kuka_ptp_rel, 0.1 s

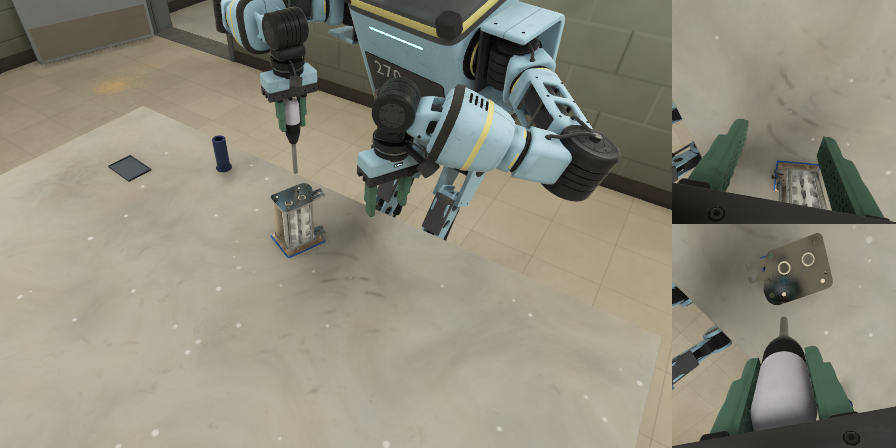R joints 115 19 -80 102 -84 100 7, 430 -32 304, -1 0 -100, 98 -22 0, 36. L joints 102 57 -69 115 -89 104 133, 440 279 271, 0 -1 -100, 97 -24 0, 60. Torso joints 452. Base. Camera 964 744 853, -48 -56 -67, -76 65 0

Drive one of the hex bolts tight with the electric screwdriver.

R: PTP_REL {A1 -0.13, A2 -1.51, A3 -0.24, A4 -0.96, A5 -0.32, A6 -0.25, A7 0.50}
R: GRIP(25.9)
